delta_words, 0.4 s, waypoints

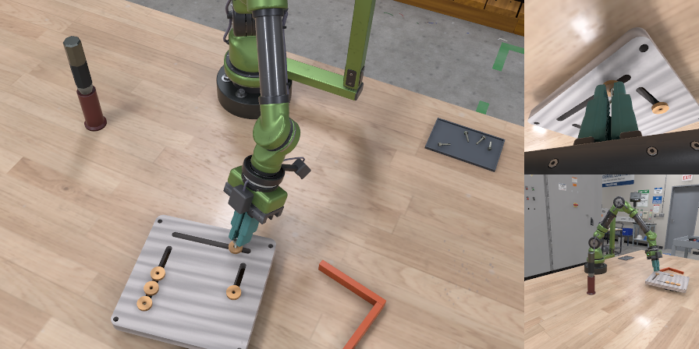R -32 888 594, -27 93 -25, 69 1 -72, 8. Camera 957, 0 77 64, 100 -1 0

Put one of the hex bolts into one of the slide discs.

R left 1 down 2 close 8
